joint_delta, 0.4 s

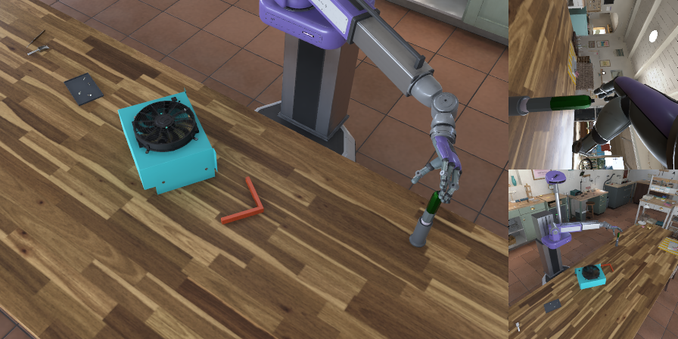R joints -66 85 241 -70 -42 29, 539 733 233, 78 -14 -61, 40 85 33, 93, tips 15 -10 122, 21 103 119, 4 105 123, -13 105 120, -28 101 99. Torso joints 650. Base. Camera 1494 859 1344, -51 -37 -77, -59 81 0

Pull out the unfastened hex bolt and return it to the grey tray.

R470451511388525459500t500500500i500500500m500499501r500500500l500500500
